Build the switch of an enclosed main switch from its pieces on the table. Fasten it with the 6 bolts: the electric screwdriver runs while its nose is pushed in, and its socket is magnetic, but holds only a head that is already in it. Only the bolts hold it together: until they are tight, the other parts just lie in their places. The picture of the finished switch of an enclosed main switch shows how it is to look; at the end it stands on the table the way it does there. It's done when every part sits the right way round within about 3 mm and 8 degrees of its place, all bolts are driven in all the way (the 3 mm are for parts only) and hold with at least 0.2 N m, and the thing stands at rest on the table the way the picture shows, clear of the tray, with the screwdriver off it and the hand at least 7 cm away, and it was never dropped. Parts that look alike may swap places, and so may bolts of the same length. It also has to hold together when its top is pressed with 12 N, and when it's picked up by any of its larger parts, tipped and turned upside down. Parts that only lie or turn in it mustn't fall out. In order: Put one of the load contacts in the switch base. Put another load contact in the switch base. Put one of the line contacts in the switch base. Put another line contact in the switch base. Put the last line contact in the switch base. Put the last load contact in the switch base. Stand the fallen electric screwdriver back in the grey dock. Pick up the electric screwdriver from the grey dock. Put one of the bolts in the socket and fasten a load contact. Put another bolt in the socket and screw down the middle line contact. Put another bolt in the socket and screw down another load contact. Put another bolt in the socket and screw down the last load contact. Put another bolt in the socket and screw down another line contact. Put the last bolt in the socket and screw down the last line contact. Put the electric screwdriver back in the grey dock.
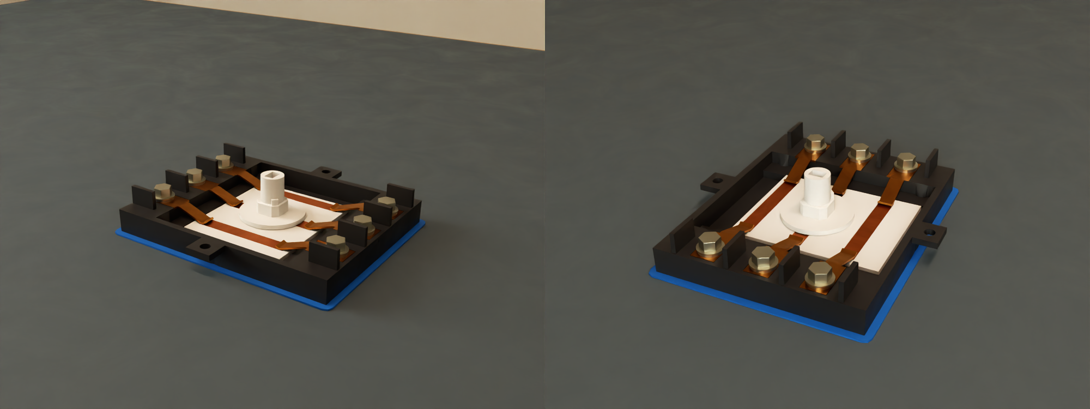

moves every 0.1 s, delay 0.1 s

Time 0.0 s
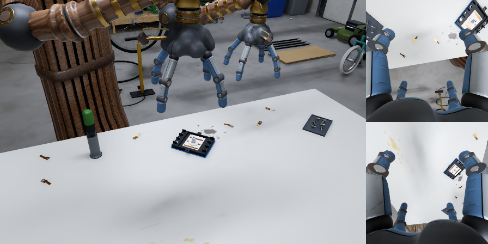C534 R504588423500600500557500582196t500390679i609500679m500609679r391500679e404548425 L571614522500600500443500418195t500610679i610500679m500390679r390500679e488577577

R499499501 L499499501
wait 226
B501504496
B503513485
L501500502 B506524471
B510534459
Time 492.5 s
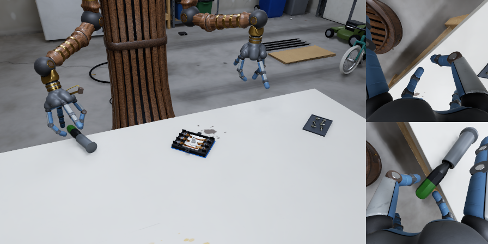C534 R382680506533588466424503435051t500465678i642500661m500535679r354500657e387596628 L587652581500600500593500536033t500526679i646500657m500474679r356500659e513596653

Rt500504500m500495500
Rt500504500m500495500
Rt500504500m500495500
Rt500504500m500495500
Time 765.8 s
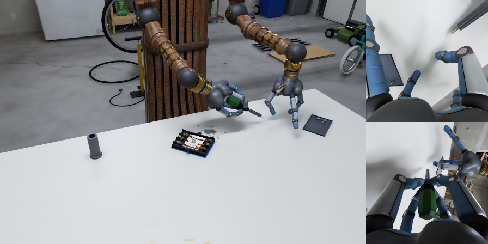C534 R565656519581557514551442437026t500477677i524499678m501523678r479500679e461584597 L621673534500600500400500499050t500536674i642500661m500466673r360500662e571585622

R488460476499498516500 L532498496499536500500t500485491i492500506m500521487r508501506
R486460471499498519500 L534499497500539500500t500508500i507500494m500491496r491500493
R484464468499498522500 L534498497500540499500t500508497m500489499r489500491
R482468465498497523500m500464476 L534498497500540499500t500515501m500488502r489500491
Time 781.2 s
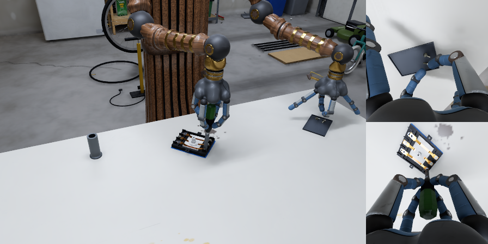C534 R525646471498600498584500446026t500478677i524500678m501523678r479500679e458580552 L663672529500600500512500599014t500517663i646500658m500483663r354500657e594579604

R496499502498500497500
R498499501499500499500
hold
hold
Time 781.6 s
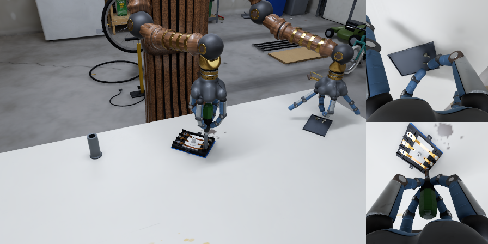C534 R525647471500600496584498446026t500478677i524500678m501523678r479500679e458581555 L663672529500600500512500599014t500517663i646500658m500483663r354500657e594579604

R499498501
L499499501
hold
hold
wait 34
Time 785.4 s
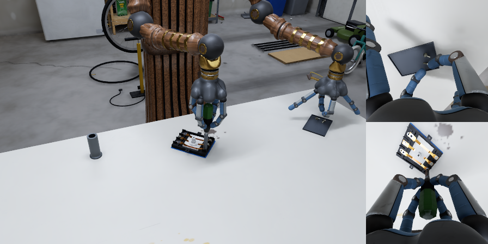C534 R525646471500600496584498446026t500478677i524500678m501523678r479500679e458581555 L663673529500600500512500599014t500517663i646500658m500483663r354500657e594579604

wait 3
R499499501
R499500501
R499501501t499526484
R499501501t499526484
R499502501t499526484
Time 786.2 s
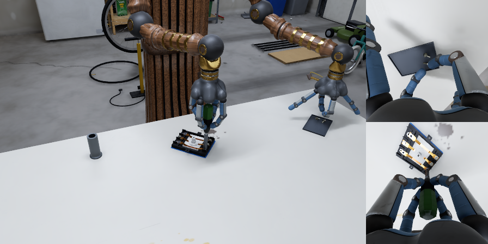C534 R525647471500600496584498446026t500478677i524500678m500523678r479500679e458581555 L663673529500600500512500599014t500517663i646500658m500483663r354500657e594579604

R499503501t499526484
R499503501t499526484
R499503500t499526484m499462472
R499504501t499526484
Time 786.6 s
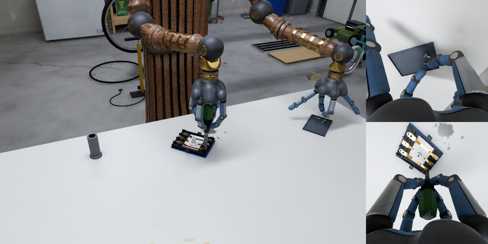C534 R525648471500600496584498446026t500478677i524500678m500523678r479500679e458581555 L663673529500600500512500599014t500517663i646500658m500483663r354500657e594578603

R499504501
R499505501t499526484
Rt499526484
R499505501t499526484
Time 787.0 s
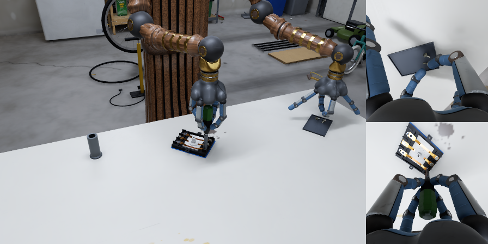C534 R525648471500600496584498446026t500478677i524500678m500523678r479500679e458581555 L663673529500600500512500599014t500517663i646500658m500483663r354500657e594578603

Rt499526484
R499505501t499526484
R499505501t499526484
R499506502t499526484
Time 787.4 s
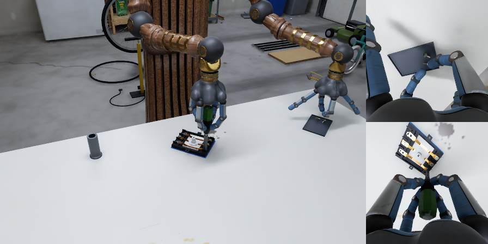C534 R525649471500600496584498446026t500478677i524500678m500523678r479500679e458581555 L663673529500600500512500599014t500517663i646500658m500483663r354500657e594578603

Rt499526484
R499506501t499526484
R499506501t499526484
R499507501t499526484
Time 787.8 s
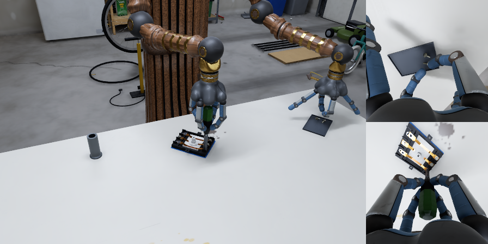C534 R525649471500600496584498446026t500478677i524500678m500523678r479500679e458581555 L663673529500600500512500599014t500517663i646500658m500483663r354500657e594578603

Rt499526484
Rt499526484
R499507502t499526484
Rt499526484
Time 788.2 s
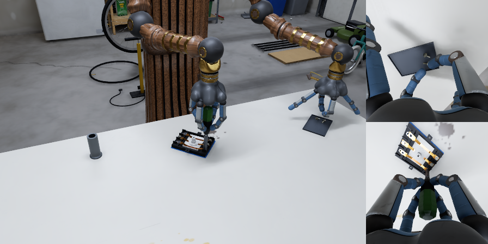C534 R525649471500600496584498446026t500478677i524500678m500523678r479500679e458581555 L663673529500600500512500599014t500517663i646500658m500483663r354500657e594578603

Rt499526484
R499506501t499526484
Rt499526484
Rt499526484
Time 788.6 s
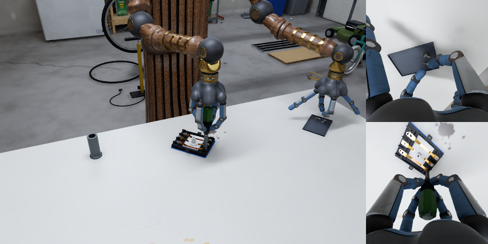C534 R525650471500600496584498446026t500478677i524500678m500523678r479500679e458581555 L663673529500600500512500599014t500517663i646500658m500483663r354500657e594578603

Rt499526484
Rt499526484
Rt499526483i463504476m494462473r534496476
Ri462507476m491462473r533493477
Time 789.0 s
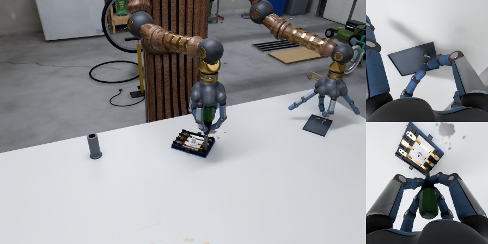C534 R525650471500600497584498446026t500477677i526498678m503523678r480502678e458581554 L663672529500600500512500599014t500517663i646500658m500483663r354500657e594578603

Ri463504476r534496476
Rm497462473
Ri465501477m499462473r536498475
Ri465500477
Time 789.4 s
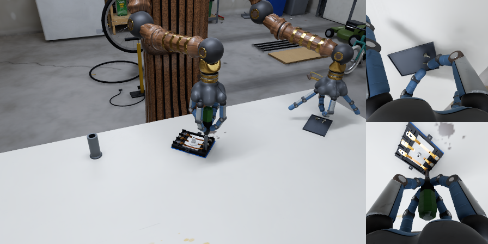C534 R525650471500600496584498446026t500478677i524500677m500523678r478500679e458581555 L663673529500600500512500599014t500517663i646500658m500483663r354500657e594578603

hold
Rt499526484
Rt499526484m500462473
Rt499526484
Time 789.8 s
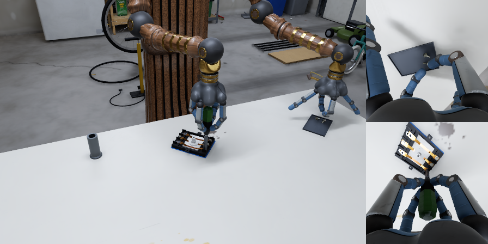C534 R525650471500600496584498446026t500478677i524500677m500523678r478500678e458581555 L663672529500600500512500599014t500517663i646500658m500483663r354500657e594578603

Rt499526484
Rt499526484
Rt499526484
Rt499526484r537499475
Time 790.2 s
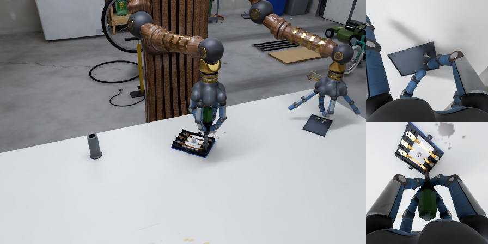C534 R525650471500600496584498446026t500477677i524500677m500523678r478500678e458581555 L663672529500600500512500599014t500517663i646500658m500483663r354500657e594578603

Rt499526484
R499504502t499526484
R499503502t499526484
R499500501t499526484
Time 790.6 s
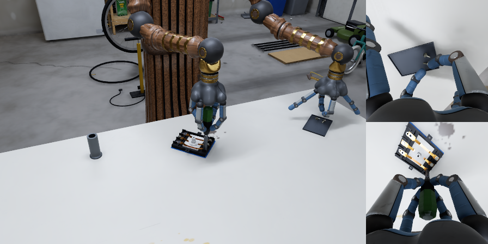C534 R525650471500600496584498446026t500477677i524500677m500523678r478500679e458581555 L663673529500600500512500599014t500517663i646500658m500483663r354500657e594579603

R499497501t499526484
R499496501t499526484
R499494501t499526484
R499489501t499526483i465500477
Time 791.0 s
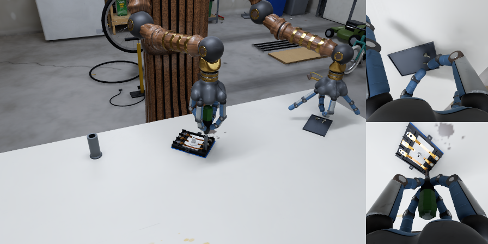C534 R525648471500600497584498446026t500477678i524500678m500523678r478500679e458581555 L663673529500600501512500599014t500517663i646500658m500483663r354500657e594579604

R499483501t499526483r537499474
R499479504500499498500t499526483
R499476509501497494500t499526483
R498477517502494489500t499526483m500462473
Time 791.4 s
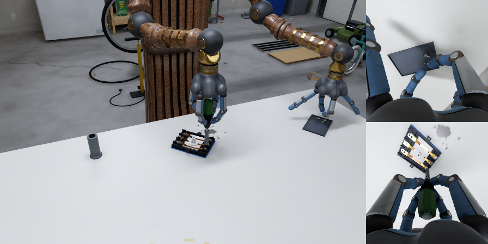C534 R525639473504600497585495447026t500477678i524500678m500523678r478500679e458582558 L663673529500600500512500599014t500517663i646500658m500483663r354500657e594579604

R496481525503491484500t499526483
R495488531503489480500t499526483
R494496533502489477500t499526483
R494504533501489476500t499526483
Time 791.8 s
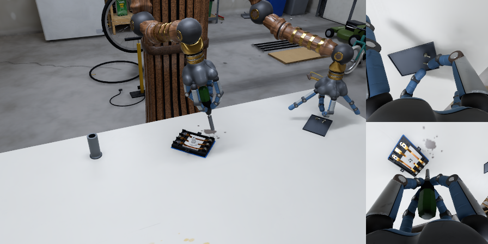C534 R524634486534594503587470460026t500477678i524499678m500523678r478500679e459585578 L663672529500600500512500599014t500517663i646500658m500483663r354500657e594579604

R494511532500489477500t499527483
R495517532498490476500t499527483
R496523533497490476500t499527483e516496534
R496529533497491477500t499527483
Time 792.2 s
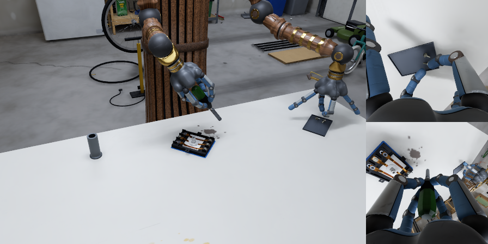C534 R524641501565575509575438475026t500477678i524499678m500523678r478500679e466584598 L663672529500600500512500599014t500517663i646500658m500483663r354500657e594578603

R497535530497492478500t499527483
R498533525497494481500t499527483
R497526519497496486500t499527483
R497517512498498492500t499527483
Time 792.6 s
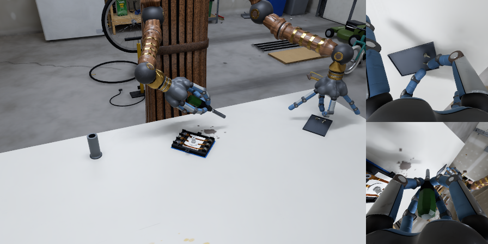C534 R524654512584553513555418485026t500477678i524499678m500523678r478500679e467584601 L663673529500600500512500599014t500517663i646500658m500483663r354500657e594578603

R498507506t499527483
Rt499527483i465500478
R499499501t499527483
Rt499527483
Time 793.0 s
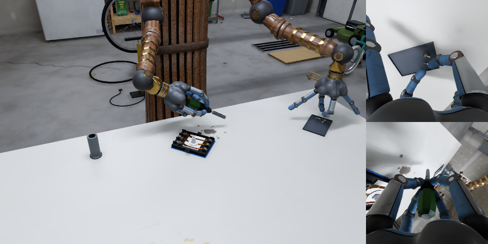C534 R523656513585552513553417486026t500477678i524499678m501523678r479500679e467584602 L663673529500600500512500599014t500517663i646500658m500483663r354500657e594578603

Rt499527482
Rt499527482i465501477
Rt499527482
Rt499527482
Rt499527482
Rt499527482
Rt499527482
Rt499527483
Rt499527483
Rt499527482
Rt499527482
Rt499527482
Rt499527483m499463474
Rt499527483
Rt499527482
Rt499527482
Rt499527482
Rt499527483m500463474
